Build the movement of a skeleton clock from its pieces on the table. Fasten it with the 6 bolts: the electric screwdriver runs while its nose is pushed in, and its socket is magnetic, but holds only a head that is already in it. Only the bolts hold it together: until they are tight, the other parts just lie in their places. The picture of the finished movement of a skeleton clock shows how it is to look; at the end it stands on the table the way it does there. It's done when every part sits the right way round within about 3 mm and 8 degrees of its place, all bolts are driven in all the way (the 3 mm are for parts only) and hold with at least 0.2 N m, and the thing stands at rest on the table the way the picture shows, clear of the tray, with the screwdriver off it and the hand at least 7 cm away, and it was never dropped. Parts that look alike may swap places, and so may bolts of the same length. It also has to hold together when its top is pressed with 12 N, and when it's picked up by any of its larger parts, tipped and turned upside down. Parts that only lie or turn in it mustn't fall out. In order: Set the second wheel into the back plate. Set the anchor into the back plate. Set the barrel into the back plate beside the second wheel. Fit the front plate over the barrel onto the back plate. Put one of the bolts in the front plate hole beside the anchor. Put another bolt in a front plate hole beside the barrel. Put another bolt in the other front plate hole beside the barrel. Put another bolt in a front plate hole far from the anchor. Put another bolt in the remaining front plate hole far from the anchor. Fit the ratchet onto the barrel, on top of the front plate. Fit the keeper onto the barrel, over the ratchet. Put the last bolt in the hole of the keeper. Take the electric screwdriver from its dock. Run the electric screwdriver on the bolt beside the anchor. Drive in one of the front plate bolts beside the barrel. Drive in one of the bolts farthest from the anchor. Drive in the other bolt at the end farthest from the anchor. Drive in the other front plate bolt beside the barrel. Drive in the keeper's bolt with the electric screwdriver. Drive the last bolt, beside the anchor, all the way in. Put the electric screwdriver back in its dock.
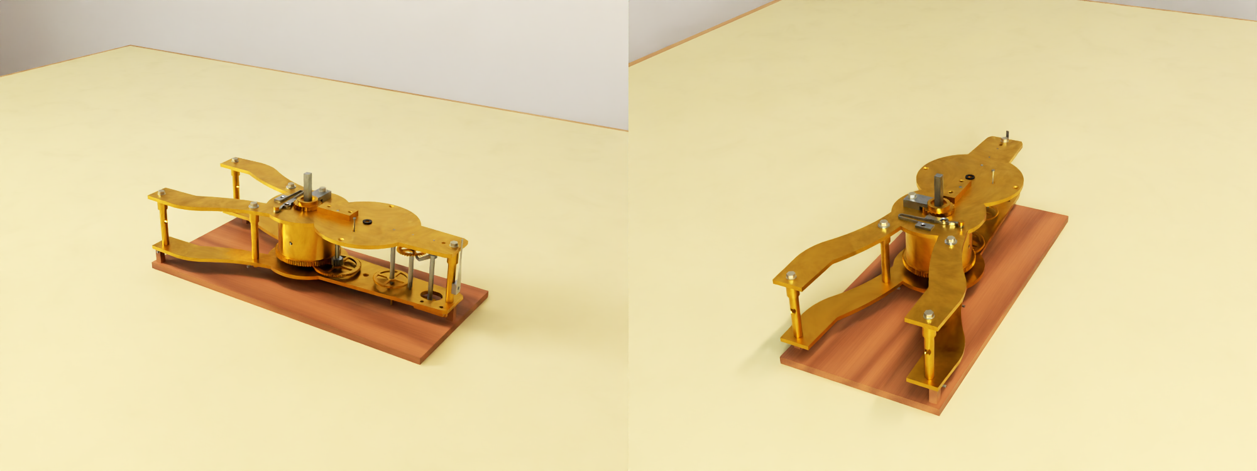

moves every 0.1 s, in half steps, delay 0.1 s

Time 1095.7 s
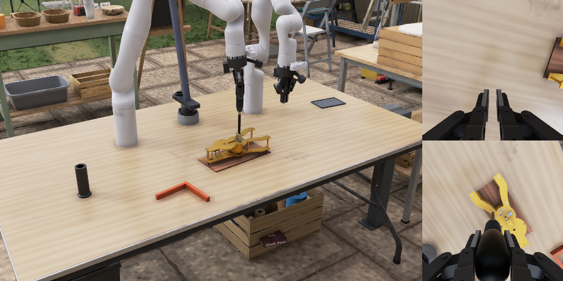C526 R529656677510599496503496400034e447548700 L575675719497600500427498432011e556541770

R502500501
hold
R500500500
R503500499
hold
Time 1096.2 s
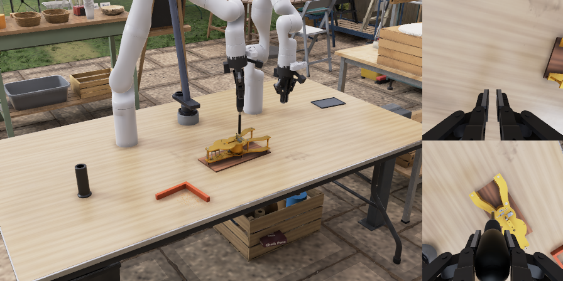C526 R529656677510599496503496400034e448548700 L575675719497600500427498432011e556541770

R500502500
hold
hold
R500502500
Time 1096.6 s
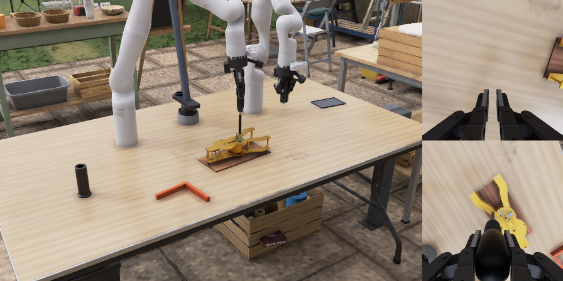C526 R530656677511599496503496400034e448548700 L575675719497600500427498432011e556541770

hold
hold
hold
hold
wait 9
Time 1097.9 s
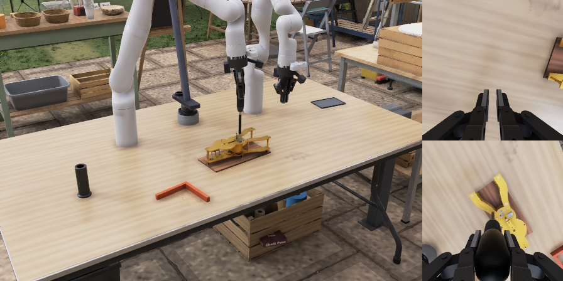C526 R530656677510599496503496400034e448548700 L575675719497600500427498432011e556541770

hold
hold
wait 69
R500500500
R500498500
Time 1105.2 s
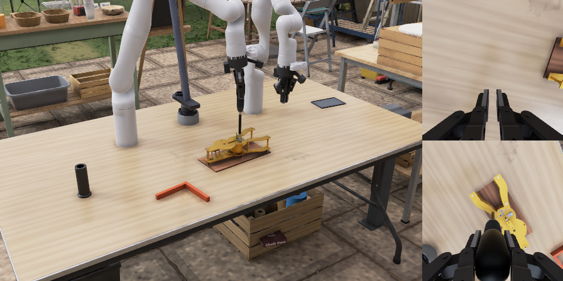C526 R530656677510599496503496400034e448548700 L575675719497600500427498432011e556541770

R501496503
hold
R502496501
R498496499
